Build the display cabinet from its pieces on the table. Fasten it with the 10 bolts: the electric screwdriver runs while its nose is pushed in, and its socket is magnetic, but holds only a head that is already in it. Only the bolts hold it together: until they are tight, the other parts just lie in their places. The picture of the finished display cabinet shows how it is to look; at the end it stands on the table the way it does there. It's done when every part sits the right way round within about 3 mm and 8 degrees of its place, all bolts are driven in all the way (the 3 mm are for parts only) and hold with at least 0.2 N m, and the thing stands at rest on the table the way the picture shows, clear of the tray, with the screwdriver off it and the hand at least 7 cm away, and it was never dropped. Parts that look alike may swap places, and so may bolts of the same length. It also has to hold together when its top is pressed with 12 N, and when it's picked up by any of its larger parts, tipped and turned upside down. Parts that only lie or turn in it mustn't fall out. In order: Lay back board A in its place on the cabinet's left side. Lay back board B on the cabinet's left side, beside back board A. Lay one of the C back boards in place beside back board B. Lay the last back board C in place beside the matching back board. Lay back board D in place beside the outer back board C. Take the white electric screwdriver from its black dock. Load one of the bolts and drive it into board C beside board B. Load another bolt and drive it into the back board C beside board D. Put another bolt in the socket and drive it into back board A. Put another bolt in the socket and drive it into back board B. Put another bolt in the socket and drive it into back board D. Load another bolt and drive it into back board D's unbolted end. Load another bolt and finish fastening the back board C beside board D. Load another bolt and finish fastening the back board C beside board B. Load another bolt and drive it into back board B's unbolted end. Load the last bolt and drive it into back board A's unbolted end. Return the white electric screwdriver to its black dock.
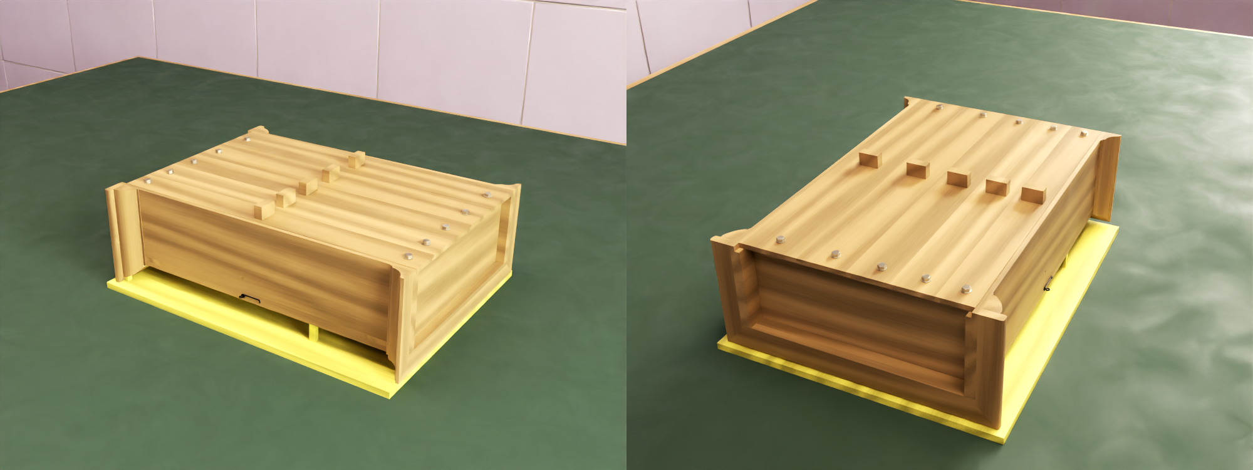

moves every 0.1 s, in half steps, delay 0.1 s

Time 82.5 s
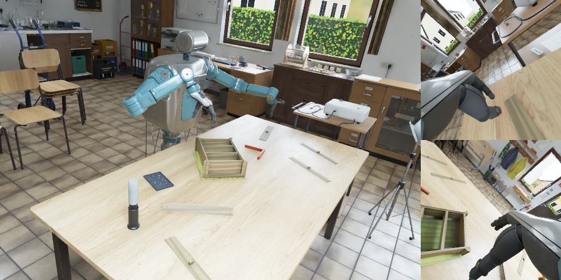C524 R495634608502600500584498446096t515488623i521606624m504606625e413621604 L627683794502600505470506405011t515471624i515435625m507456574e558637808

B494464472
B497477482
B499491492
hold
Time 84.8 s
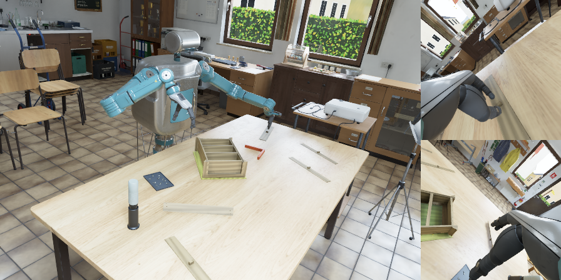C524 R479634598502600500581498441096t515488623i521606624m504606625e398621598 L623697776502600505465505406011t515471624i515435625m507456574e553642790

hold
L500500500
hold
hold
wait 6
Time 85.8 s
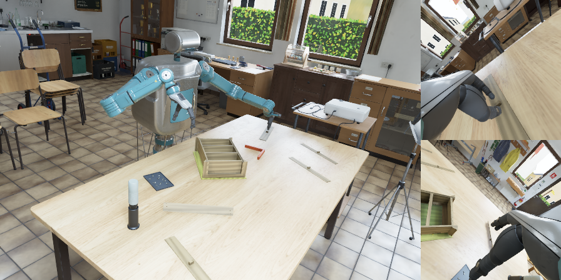C524 R479634598502600500581498441096t515488623i521606624m504606625e398621598 L623698776503600505465506406011t515471624i515435625m507456574e553642790

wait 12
L499502502
L498504506
L499504510
L498506512
L498506512
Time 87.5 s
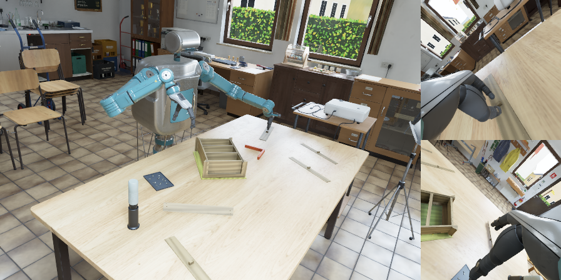C524 R479634598502600500581498441096t515488623i521606624m504606625e398621598 L623699777503600505465506406011t515471624i515435625m507456574e552642791

L499506510
L499506510
L499506508
L498508508
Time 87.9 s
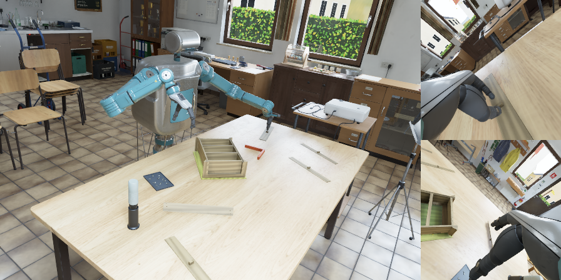C524 R479634598502600500581498441096t515488623i521606624m504606625e398621598 L623700780503600505465506406011t515471624i515435625m507456574e552642792

L498510508
L498510506
L500508506
L499508504
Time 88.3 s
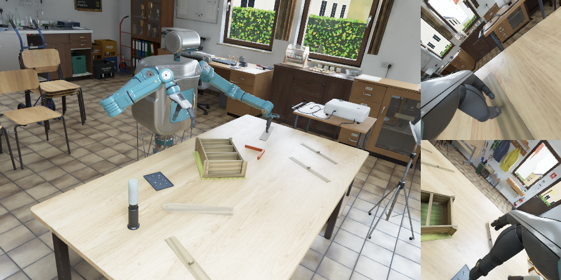C524 R479634598502600500581498441096t515488623i521606624m504606625e398621598 L622702781503600505465506406011t515471624i515435625m507456574e551643793

L499510504
L499512502
L498512499
L498510499
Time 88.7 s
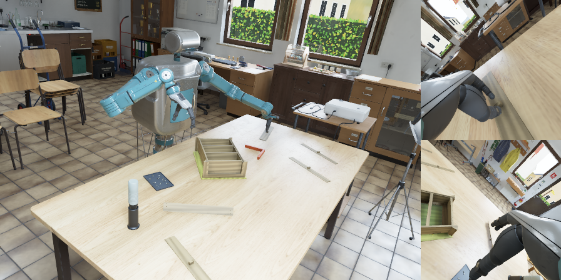C524 R479634598502600500581498441096t515488623i521606624m504606625e398621598 L622705781503600505465506406011t515471624i515435625m507456574e551643793

L498508499
L500506500
L500506500
L500506500
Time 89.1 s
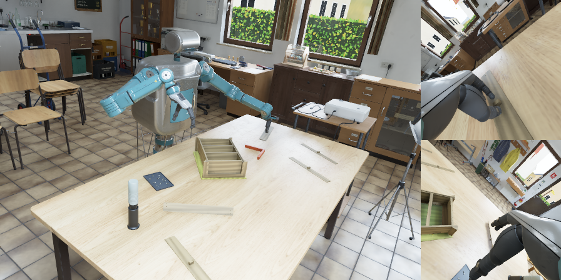C524 R479634598502600500581498441096t515488623i521606624m504606625e398621598 L622706781503600505465506406011t515471624i515435625m507456574e550644792

L500506500
L500506500
L500500500
Lt501501500
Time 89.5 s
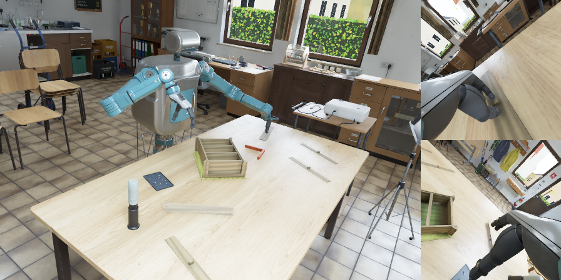C524 R479634598502600500581498441096t515488623i521606624m504606625e398621598 L622706781503600505465506406011t515471624i515435625m507456574e550644792

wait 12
Lt500498500i500501500
Lt500496500i500504500
Lt500496500
Lt500496500i500504500
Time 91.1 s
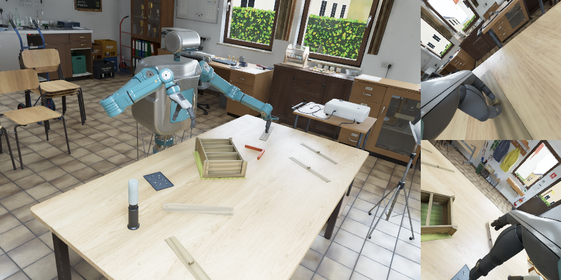C524 R479634598502600500581498441096t515488623i521606624m504606625e398621598 L622706781503600505465506406007t515469624i516438625m507456574e550644792

Lt499496500i500504500
Li500504500
Lt500496500i501505500
Lt500496500i500505500
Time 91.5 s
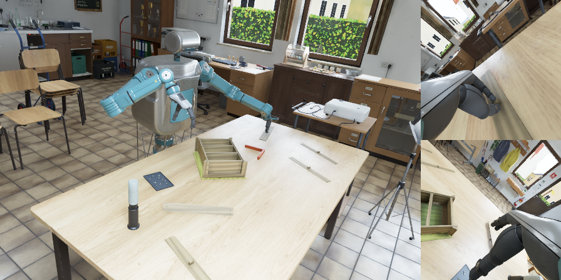C524 R479634598502600500581498441096t515488623i521606624m504606625e398621598 L622706781503600505465506406001t515465624i516442625m507456574e550644792

Lt500496500i500505500
Lt500499499i500502499
Lt501495498i501505498m500501499
Lt501491497i502509496m500500497
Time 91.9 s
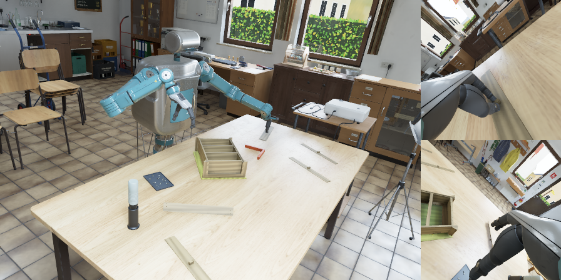C524 R479634598502600500581498441096t515488623i521606624m504606625e398621598 L622706781503600505465506406000t515464624i516444625m507456574e550644792

Lt501490497i502510497
Lt501490497m500500497
Li501509497m500500497
Lm500500497
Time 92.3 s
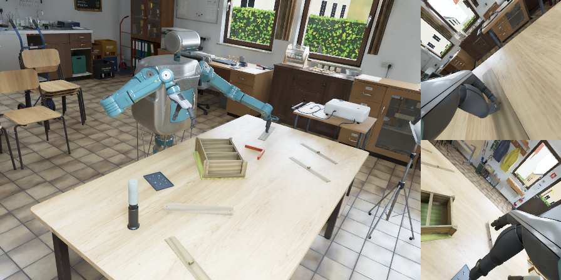C524 R479634598502600500581498441096t515488623i521606624m504606625e398621598 L622706781503600505465506406000t515463624i516445625m507456569e550644792

Lm500500497
Lm500500497
Lm500500497
Lm500500497
Lm500500497
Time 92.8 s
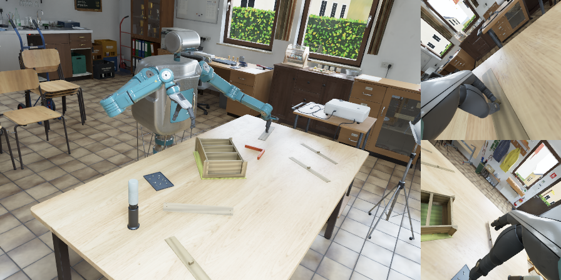C524 R479634598502600500581498441096t515488623i521606624m504606625e398621598 L622706781503600505465506406000t515463624i516445625m507456566e550644792

hold
Lm500499498
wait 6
L500498500
R498502499 L500478500
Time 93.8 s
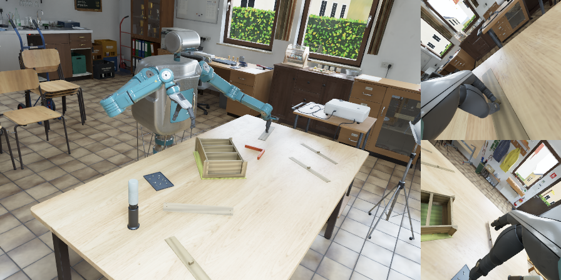C524 R479634598502600500581498441096t515488623i521606624m504606625e398621598 L622706781503600505465506406000t515463624i516445625m507455563e550644792

R495504496 L501450498
R492508493 L499424497
R490510492 L495406496500502500500
R488512492 L484400484500510500500
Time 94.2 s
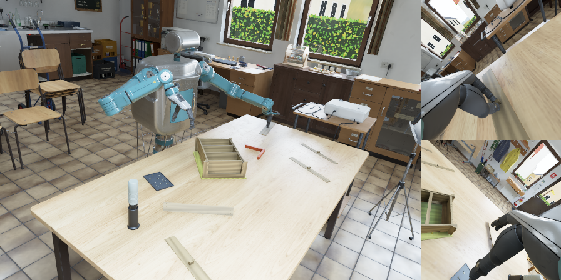C524 R478635596502600500581499441096t515488623i521606624m504606625e394619599 L621691781503600505465506407000t515463624i516445625m507455563e551639797

R488514492 L471406467499520502500
R488514492 L455430443499530502500
R490512492 L443458424499538502500e496486520
R490512492e476484509 L438482414499542502500t502490497
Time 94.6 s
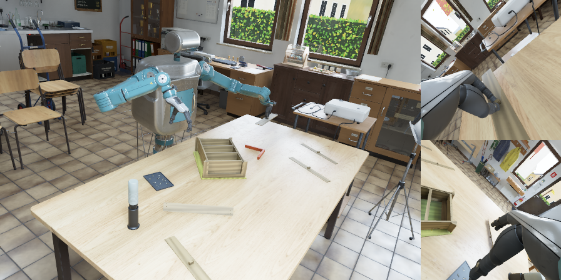C524 R475638595502600500581498441096t515488623i521606624m504606625e388615601 L612676770504600504446506416000t515463624i516445625m507455563e550634803

R488512492e478488510 L436496412499544502500
R489512490 L434500411500546500500
R489512490e484502510 L433500409499546502500
R489512490 L435496409499544502500
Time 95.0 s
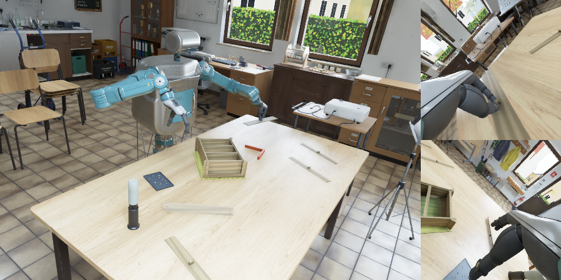C524 R473641593502600500581498441096t515488623i521606624m504606625e384614603 L598675751505600503421506439000t515463624i516445625m507455563e550636802

R488514492 L438494412499544502500
R490514491 L440496413499546502500
R490512491 L441496411500546500500
R490512492 L438498414500544500500e511520461
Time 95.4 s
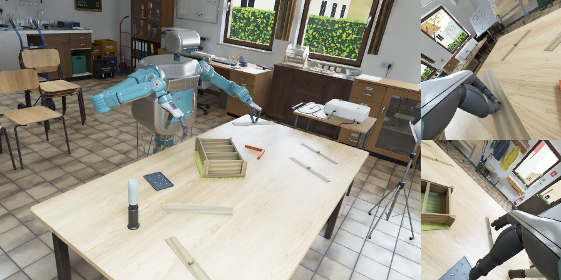C524 R471643591502600500581498441096t515488623i521606624m504606625e383621605 L585674732506600502405506469000t515463624i516445625m507455563e551641794

R488512492 L435498416499544502500
R488512492 L435496417499546502500
R490510492 L436496418497546501500
R490512492 L439498417497544501500
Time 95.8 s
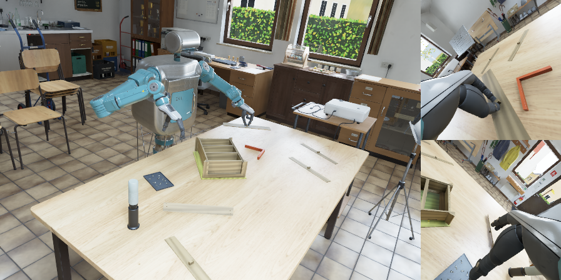C524 R468646589502600500581498441096t515488623i521606624m504606625e382627607 L570673714505600499400505503000t515463624i516445625m507455563e552646785

R490512492 L438500414500544500500e506514443
R490512492 L438500414500546500500
R488510492 L438502414499546502500
R488512492 L437500416499544502500
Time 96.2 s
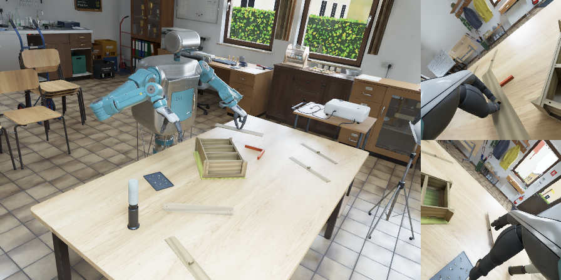C524 R466649588502600500581498441096t515488623i521606624m504606625e381631609 L557673695505600498407505536000t515463624i516445625m507455563e553649771

R490512491 L437496416500544500500e500504437
R490514491 L436494414498546499500
R490512491 L436494414497546501500
R490514492 L438496414499544502500
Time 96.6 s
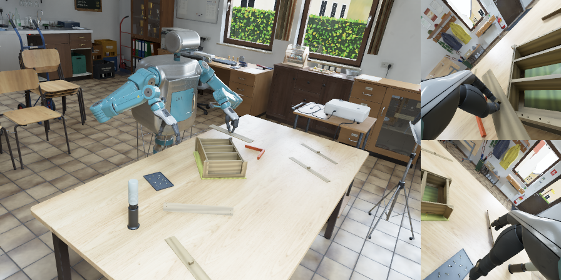C524 R464651585502600500581498441096t515488623i521606624m504606625e380635612 L542672677504600496424505565000t515463624i516445625m507455563e552650757

R490514491 L440496413499544502500e496492436
R490512491 L438498414499546502500
R490512491 L435498416498546499500
R490510491 L433498417498544499500
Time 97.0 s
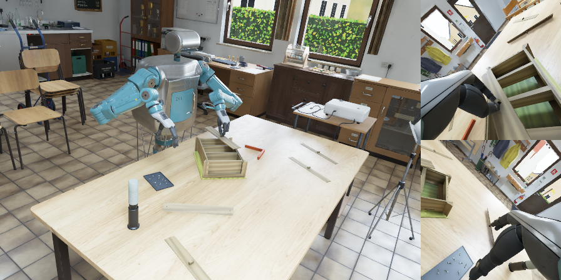C524 R462654584502600500581498441096t515488623i521606624m504606625e380638614 L529672658502600496450505587000t515463624i516445625m507455563e549648742

R488512492 L433498417499544502500
R489512494 L443504424499540502500
R491508495 L454516441497532501500t501491497e482490458
R495504496 L471526465497518501500
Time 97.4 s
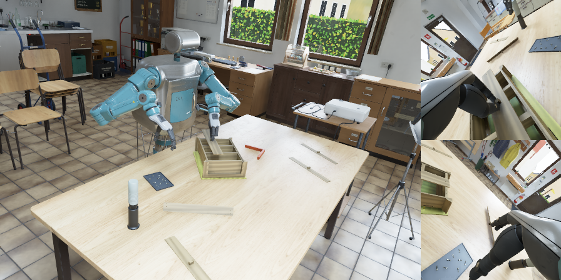C524 R459656582502600500581498441096t515488623i521606624m504606625e379640616 L516673642500600495478504597000t515463624i516445625m507455563e544646730

R497504497 L489530488
R499504497 L500522500499502502500
hold
hold
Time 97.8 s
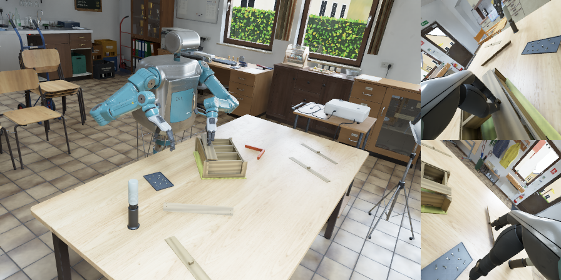C524 R459657581502600500581498441096t515488623i521606624m504606625e378640617 L514678641499600495481505598000t515463624i516445625m507455563e543647730

hold
hold
hold
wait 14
Li502509496
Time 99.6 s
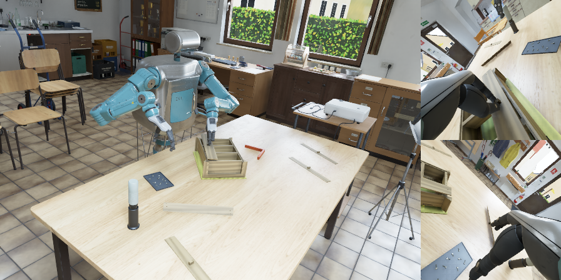C524 R459657581502600500581498441096t515488623i521606624m504606625e378640617 L514678641499600495481505598000t515463624i516445625m507455563e543647730

hold
hold
hold
hold
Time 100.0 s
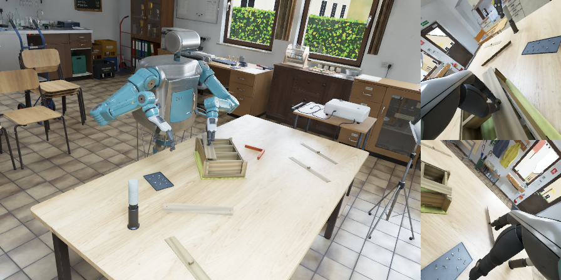C524 R459657581502600500581498441096t515488623i521606624m504606625e378640617 L514678641499600495481505598000t515463624i517445625m507455563e543647730

hold
hold
hold
Li501509497
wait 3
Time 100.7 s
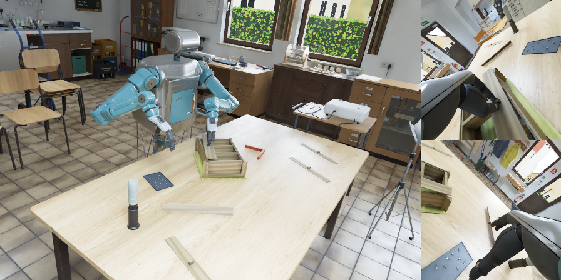C524 R459657581502600500581498441096t515488623i521606624m504606625e378640617 L514678641499600495481505598000t515463624i517445625m507455563e543647730

hold
hold
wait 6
L500500500500498500500
L498502499501494498500
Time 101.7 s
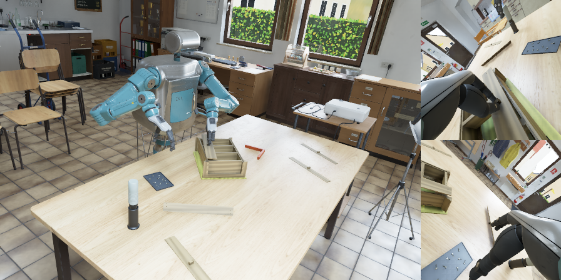C524 R459657581502600500581498441096t515488623i521606624m504606625e378640617 L514678641499600495481505598000t515463624i517445625m507455563e543647730

L497502501501490498500
L499502502502488501500
L501502503502490501500
L501502503500494500500
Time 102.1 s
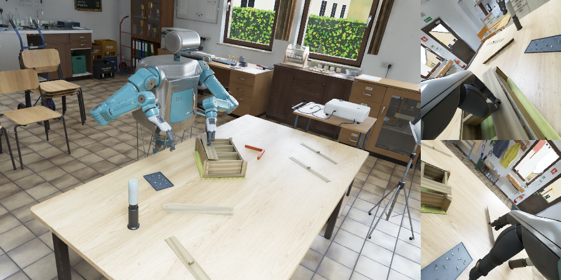C524 R459657581502600500581498441096t515488623i521606624m504606625e378640617 L514678641500600496473504596000t515463624i517445625m507455563e542648729

hold
hold
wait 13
Lt502491497
hold
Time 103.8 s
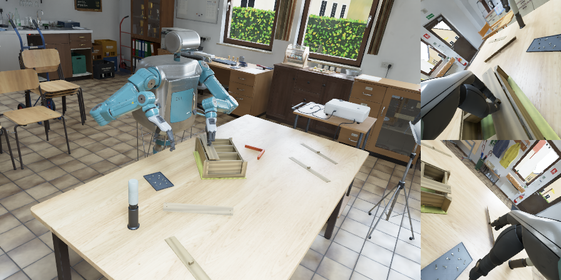C524 R459657581502600500581498441096t515488623i521606624m504606625e378640617 L514678641500600496472504596000t515463624i517445625m507455563e542648729

hold
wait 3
Lt501491497
hold
hold
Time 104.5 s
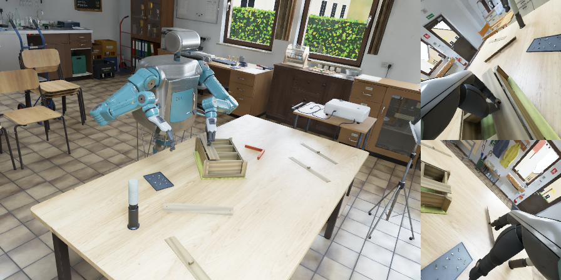C524 R459657581502600500581498441096t515488623i521606624m504606625e378640617 L514678641500600496472504596000t516463624i517445625m507455563e542648729

hold
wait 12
L500504500500504500500
L499508502498506499500
L499510502
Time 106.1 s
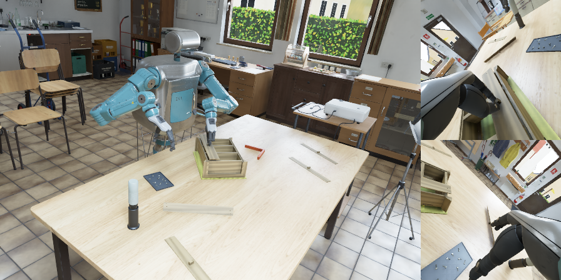C524 R459657581502600500581498441096t515488623i521606624m504606625e378640617 L514679641500600495474505596000t515463624i517445625m507455563e542648730

L500508500
L500508500
L502506501
L502506501
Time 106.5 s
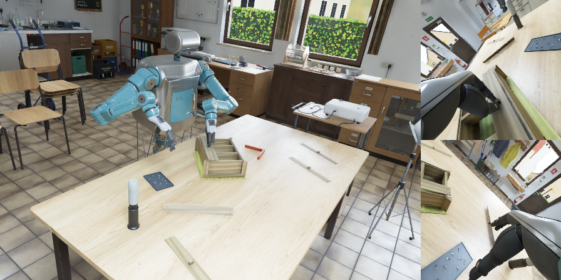C524 R459657581502600500581498441096t515488623i521606624m504606625e378640617 L514681641501600495474505597000t515463624i517445625m507455563e542649731

L502508501
L499508502
L497506501
L500500500
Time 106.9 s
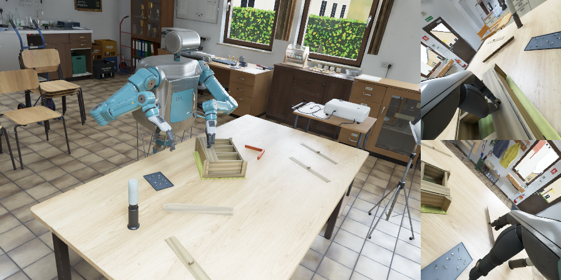C524 R459657581502600500581498441096t515488623i521606624m504606625e378640617 L515682642501600495474505597000t515462624i517445625m507455563e542650731

L502502501
hold
hold
hold
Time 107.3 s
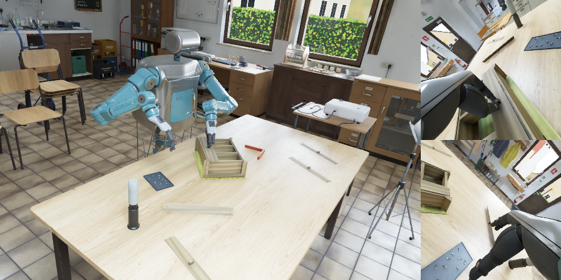C524 R459657581502600500581498441096t515488623i521606624m504606625e378640617 L515682642501600495474505597000t515462624i517445625m507455563e542650731

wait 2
L499504502
L497506501
hold
L496506499
Lt502492498
L496506501
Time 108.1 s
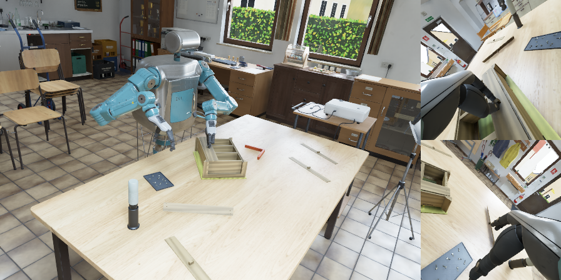C524 R459657582502600500581498441096t515488623i521606624m504606625e378640617 L514682642501600495474505596000t515462624i516445625m507455563e542650731

hold
L497508501
hold
hold
hold
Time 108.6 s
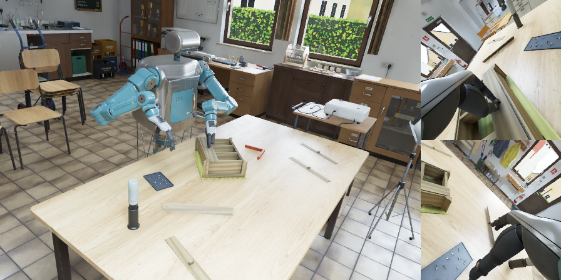C524 R459657582502600500581498441096t515488623i521606624m504606625e378640617 L514682642501600494474505596000t515462624i516445625m507455563e542650731

hold
hold
hold
hold
Lt503492497
hold
hold
hold
Lt503492498
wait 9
Li501510496
hold
L496506499
hold
hold
L496506501
